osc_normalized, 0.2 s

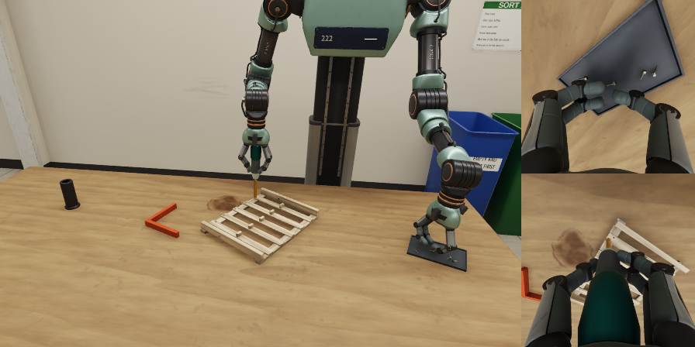R 276 -285 131, 2 -1 -100, -4 100 -1, 21, tips 0 -20 145, 12 20 146, -12 16 146. L 490 247 18, -1 -10 -100, 88 48 -5, 9, tips 0 13 130, 12 -13 131, -12 -13 130. Base. Camera 1306 -138 605, -90 -11 -43, -13 99 1

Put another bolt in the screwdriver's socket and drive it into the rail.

[0.000, 0.000, 0.000, 0.000, 0.000, 0.000, 0.90, 0.000, 0.000, 0.000, 0.000, 0.000, 0.000, 0.000, 0.000, 0.000, -0.002, -0.007, -0.020, -0.026, -0.013, -0.212, 0.86, 0.000, 0.000, 0.000, 0.000, 0.000, 0.000, 0.000, 0.000, 0.000, 0.000, 0.000, 0.000]
